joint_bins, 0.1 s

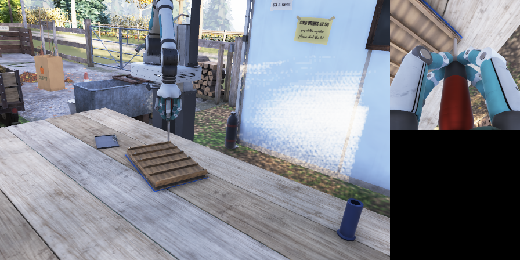R joints -54 34 106 1 41 -97, 364 424 917, -2 0 -100, -87 50 1, 20, tips 0 -19 145, 18 -6 145, 10 14 145, -10 14 145, -17 -6 146. Torso joints 715. Base. Camera 1209 1268 1293, -73 -59 -34, -65 76 5

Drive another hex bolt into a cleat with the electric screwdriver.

123 124 128 112 134 141 9 128 128 128 128 128 128 128 128 128 128 128 128 128 128 128 128 128 128 128
